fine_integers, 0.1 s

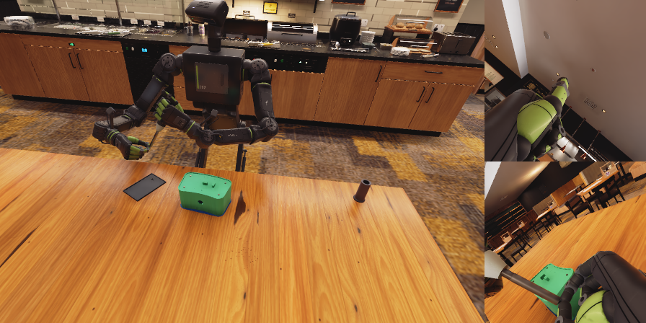R 517 -155 176, -30 91 -30, 94 33 8, 0, tips 17 38 107, 19 50 108, 7 45 63, -10 43 56, -22 42 51. L 434 -115 357, -60 -73 32, -75 38 -55, 0, tips 56 -100 78, 22 -39 74, 5 -35 73, -11 -34 72, -29 -46 78. Base. Camera 1303 288 748, -80 -8 -59, -13 99 5
51675,-15450,17579,-10950,-16521,-8992,0,1748,3838,10651,1926,5037,10819,667,4473,6300,-1007,4287,5587,-2162,4173,5107,43400,-11475,35682,1792,-13416,12820,0,5580,-9966,7819,2173,-3890,7436,513,-3520,7261,-1089,-3373,7180,-2863,-4617,7762,0,0,0

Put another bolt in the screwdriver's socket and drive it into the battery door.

51651,-15487,17583,-10954,-16528,-8990,0,1948,4688,10101,2076,4387,10369,666,4454,6300,-1020,4313,5550,-2094,4164,5131,43370,-11501,35700,1781,-13438,12809,0,5548,-9981,7828,2178,-4046,7102,517,-3798,6737,-1104,-3541,6766,-2867,-4589,7619,-3,15,1
